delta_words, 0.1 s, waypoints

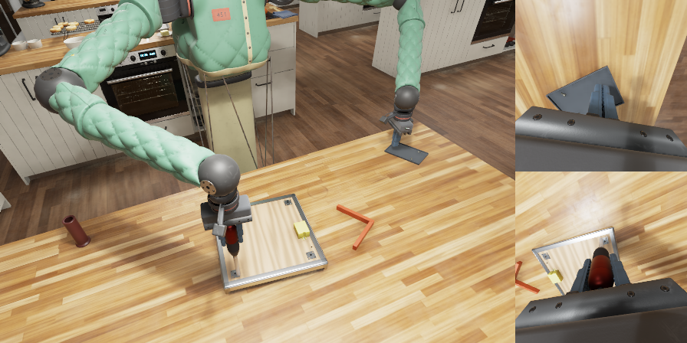R -107 620 499, 1 100 0, -98 1 -19, 32. L 527 779 1094, 0 100 1, -11 -1 99, 2. Base. Camera 821, -4 63 77, 100 7 0

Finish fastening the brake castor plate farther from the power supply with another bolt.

R up 1 ccw 1 close 32 L up 2 tipnear 1 close 2 B500500500
